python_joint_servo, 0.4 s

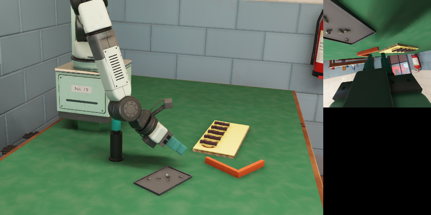R joints 72 64 19 110 67 37 17, 380 -280 68, 63 46 -62, -59 80 0, 24. Camera 577 -1385 552, -21 93 -31, 97 24 4
arm.servo_j([1.252, 1.117, 0.336, 1.912, 1.164, 0.644, 0.305])
arm.gripper.move(0.024)

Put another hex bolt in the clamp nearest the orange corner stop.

arm.servo_j([1.495, 1.289, 0.358, 1.789, 1.257, 0.807, 0.202])
